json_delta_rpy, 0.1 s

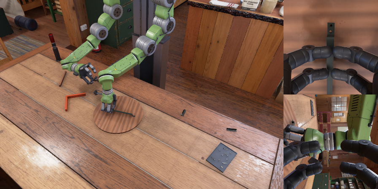R 452 -46 946, 1 100 1, 0 -1 100, 26, tips 18 -21 131, 18 21 131, -18 21 131, -18 -20 131. L 502 96 778, 4 -1 -100, -95 -30 -4, 0, tips 18 9 130, 18 -6 129, -18 -10 130, -18 8 130. Base. Camera 1108 758 1710, -61 -42 -68, -56 83 0

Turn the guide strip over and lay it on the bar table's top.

{"left": {"middle": {"middle_x": 0.0, "middle_y": 0.0, "middle_z": 1.0}, "ring": {"ring_x": 0.0, "ring_y": 2.0, "ring_z": 1.1}}}
